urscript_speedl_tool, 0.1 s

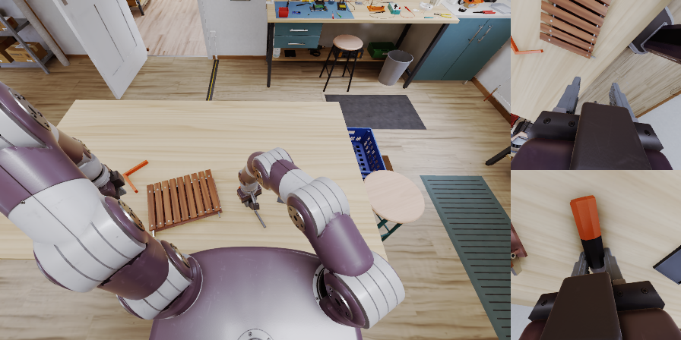R -24 907 427, 0 100 0, 87 0 49, 31. L -401 596 283, 1 100 -1, 49 -2 -87, 56. Base. Camera 1686, 0 83 55, 100 0 0

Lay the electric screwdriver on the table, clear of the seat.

speedl(in_tool([0.000, 0.000, 0.000, 0.00, 0.00, 0.00]), a=5) # right
rq_move(104) # right
speedl(in_tool([0.000, 0.000, 0.000, 0.00, 0.00, 0.00]), a=5) # left
rq_move(104) # left
set_base([0.000, 0.000, 0.00])
